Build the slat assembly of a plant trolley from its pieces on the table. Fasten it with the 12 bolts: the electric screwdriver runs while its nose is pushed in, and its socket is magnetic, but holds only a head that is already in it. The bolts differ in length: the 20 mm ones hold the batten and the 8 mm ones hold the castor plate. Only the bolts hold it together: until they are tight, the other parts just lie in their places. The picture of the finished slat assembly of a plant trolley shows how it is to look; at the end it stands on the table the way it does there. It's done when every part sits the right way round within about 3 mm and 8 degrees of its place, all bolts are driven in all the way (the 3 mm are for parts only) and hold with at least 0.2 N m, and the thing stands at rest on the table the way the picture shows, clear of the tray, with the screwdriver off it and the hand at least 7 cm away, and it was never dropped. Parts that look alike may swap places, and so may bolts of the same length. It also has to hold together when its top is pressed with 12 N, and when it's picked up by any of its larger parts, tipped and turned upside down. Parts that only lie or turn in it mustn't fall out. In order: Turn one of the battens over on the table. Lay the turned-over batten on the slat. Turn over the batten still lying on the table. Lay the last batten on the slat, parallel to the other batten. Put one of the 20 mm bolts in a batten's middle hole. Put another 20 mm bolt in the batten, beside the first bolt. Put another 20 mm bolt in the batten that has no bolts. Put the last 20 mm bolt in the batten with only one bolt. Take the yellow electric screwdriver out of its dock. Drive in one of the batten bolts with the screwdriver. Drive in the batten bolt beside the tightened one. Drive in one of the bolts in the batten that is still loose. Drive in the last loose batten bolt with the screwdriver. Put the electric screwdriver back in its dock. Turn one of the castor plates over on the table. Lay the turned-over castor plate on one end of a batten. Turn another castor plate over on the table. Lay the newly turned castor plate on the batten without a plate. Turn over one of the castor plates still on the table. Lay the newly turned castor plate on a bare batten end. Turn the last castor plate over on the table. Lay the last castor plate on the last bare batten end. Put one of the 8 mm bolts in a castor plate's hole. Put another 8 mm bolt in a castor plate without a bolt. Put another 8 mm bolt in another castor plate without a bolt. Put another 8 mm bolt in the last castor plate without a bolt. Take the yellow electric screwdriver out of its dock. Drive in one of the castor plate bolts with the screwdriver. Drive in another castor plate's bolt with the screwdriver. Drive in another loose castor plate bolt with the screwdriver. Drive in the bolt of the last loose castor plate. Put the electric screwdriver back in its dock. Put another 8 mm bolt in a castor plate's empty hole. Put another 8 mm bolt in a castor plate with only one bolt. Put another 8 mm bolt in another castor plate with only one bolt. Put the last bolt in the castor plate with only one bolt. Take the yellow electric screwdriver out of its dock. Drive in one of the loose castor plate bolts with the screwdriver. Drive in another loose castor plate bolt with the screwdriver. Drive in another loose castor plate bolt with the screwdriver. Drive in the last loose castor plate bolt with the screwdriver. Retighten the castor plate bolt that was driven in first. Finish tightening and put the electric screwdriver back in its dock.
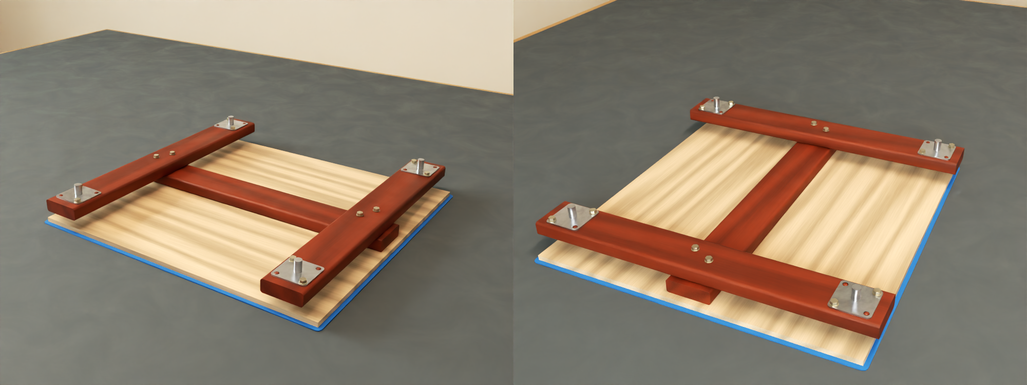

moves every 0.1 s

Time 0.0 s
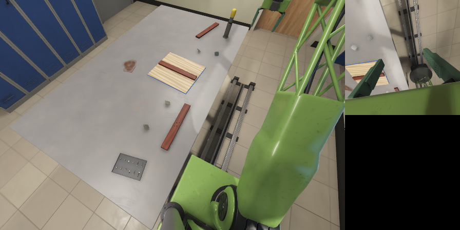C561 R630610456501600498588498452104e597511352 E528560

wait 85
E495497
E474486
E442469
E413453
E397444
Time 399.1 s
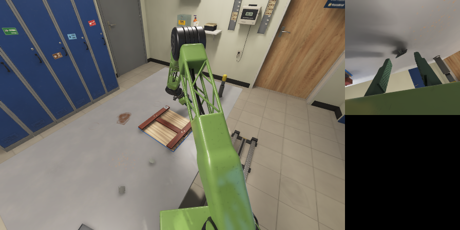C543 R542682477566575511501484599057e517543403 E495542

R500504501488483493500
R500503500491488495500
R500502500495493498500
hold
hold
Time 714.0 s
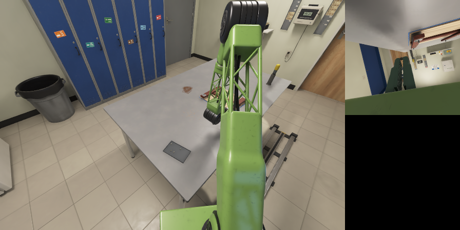C543 R606666435569545558436498577006e565523393 E495542

B545444478
B546445478
B546446479
B546448479
B546450479
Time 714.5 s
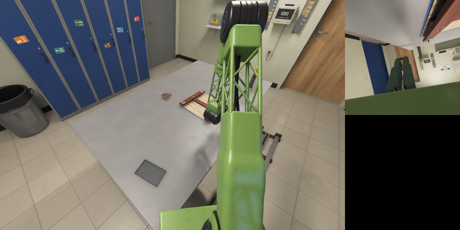C543 R606666435569545558436498577006e565523393 E495542

B545452480
B544454481
B543458482
B542461482
B539463483
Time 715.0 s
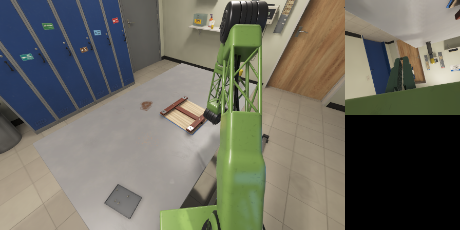C543 R605666435569545558436498577006e561523390 E495542

B536466485
B534470487
B531474488
B528477489
B524480490
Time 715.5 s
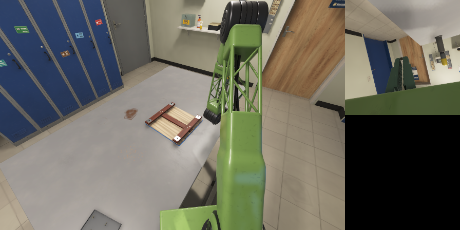C543 R605667435569545557436498577006e563523391 E495542

B520483492
B515487494
B511491495
B508495497
hold
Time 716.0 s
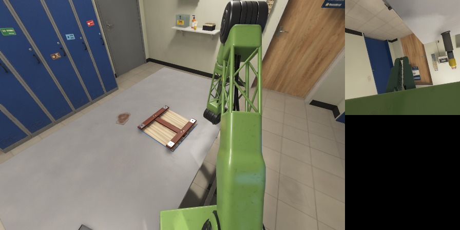C543 R605667435569545558436498577006e561523390 E495542

hold
hold
hold
hold
hold
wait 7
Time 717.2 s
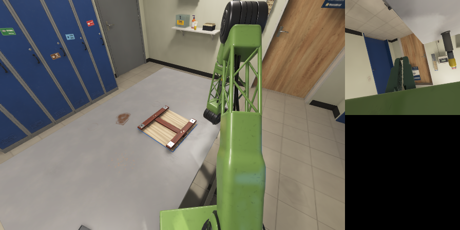C543 R605666435569545558436498577006e561523390 E495542

R497500501500501501500
R488499503500503504500
R477498505500506508500
R466497507500510512500
R458498510499512515500
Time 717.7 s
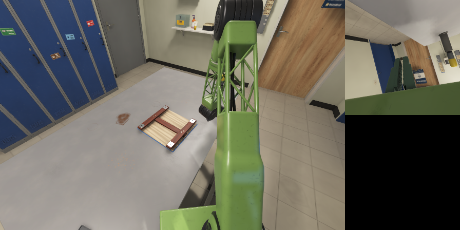C543 R596666437568552551444491583006e552519387 E495542

R454499513499513516500
R452500514500514517500
R450502513500514518500
R450503512499513518500
R451503513499513517500
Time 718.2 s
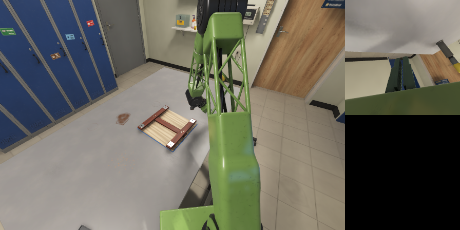C543 R569666444559573534473478594006e537513381 E495542

R451502512500513517500
R452503512500513517500
R452503513500513517500
R451505513499513517500
R450506512499513517500
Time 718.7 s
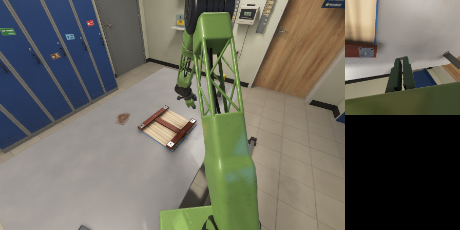C543 R544667451542588522502475597006e527514380 E495542

R450507513500513517500
R449508514500513517500
R450509513499513517500
R450511512499513518500
R449511513500514518500
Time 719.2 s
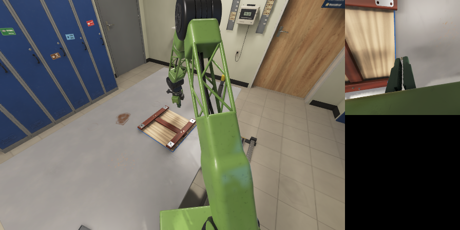C543 R512672459513598513537483591006e520519383 E495542

R449512514500514517500
R452512514499512516500
R458511512500511515500
R469510509500509512500
R480507506500506508500
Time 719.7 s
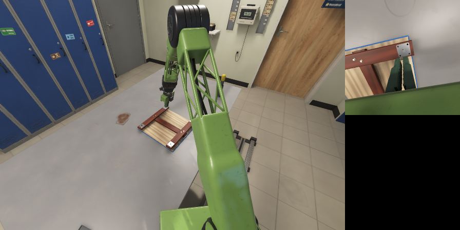C543 R487677466489599513560496580006e514526389 E495542

R491504502
hold
hold
hold
hold
hold
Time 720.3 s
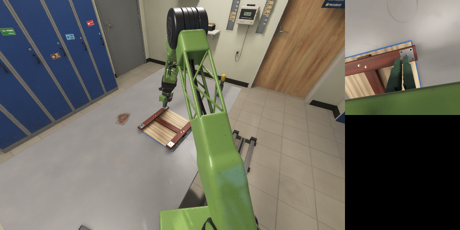C543 R485678467486598513562498579006e514527390 E495542

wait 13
R501501500
R503503498
R505506497
R505507496
R504506497
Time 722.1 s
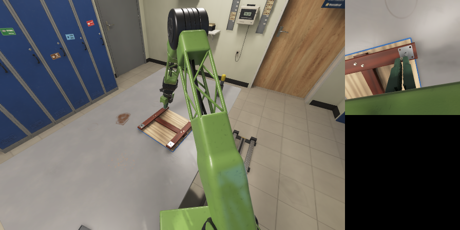C543 R487680466486598513561498579006e515528390 E495542

R502505498
R500504499
R500503500
R500502500
hold
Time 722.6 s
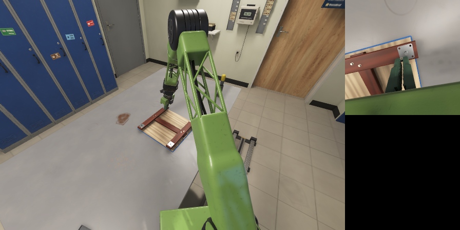C543 R487682465486598513561498579006e515529391 E495542

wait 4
R500501500
R500500500
R501499499
R502499499
R503500499
hold
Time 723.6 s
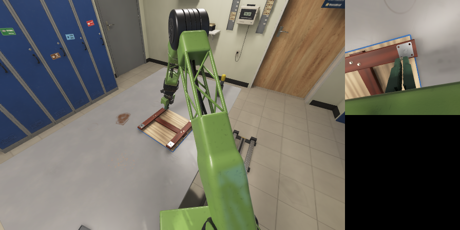C543 R488682464486598513561498579006e515528391 E495542

R500502500
R499503500
hold
hold
hold
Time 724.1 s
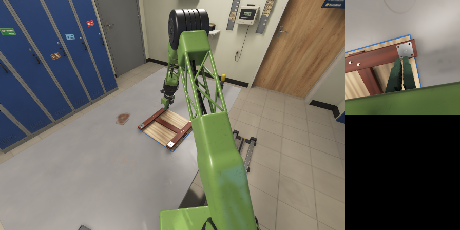C543 R488682465486598513562498579006e515528391 E495542

hold
hold
hold
R500501500
R500499500
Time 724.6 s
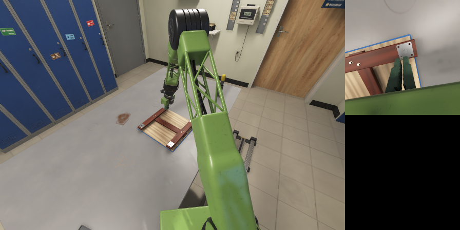C543 R488682464486598513561498579006e515528391 E495542

R499499500
hold
R499501500
hold
R500502500
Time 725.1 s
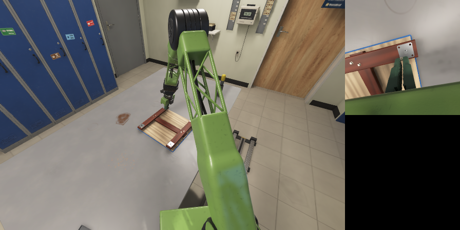C543 R488682464486598513561498579006e515528391 E495542

R500502500
hold
R500500500
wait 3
R500501500
hold
R500502500
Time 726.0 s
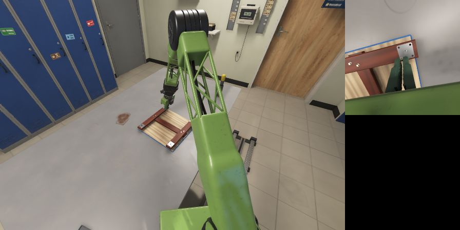C543 R488683464486598513561498579006e515529391 E495542

R500503500
hold
hold
hold
hold
hold
hold
hold
hold
hold
R500501500
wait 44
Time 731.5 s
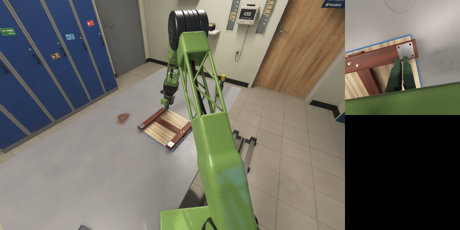C543 R488683464486598513562498579006e515529392 E495542

R500501500500500500515
R500501500500500500505
hold
hold
R500499500
